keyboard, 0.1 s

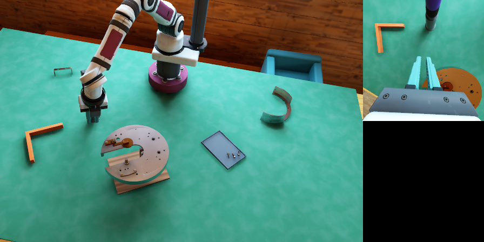R -231 890 714, -16 97 20, 94 9 33, 14. Camera 1042, 6 77 63, 100 -7 0

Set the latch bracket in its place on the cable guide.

> a18 f5 w15 i2 e1 j1
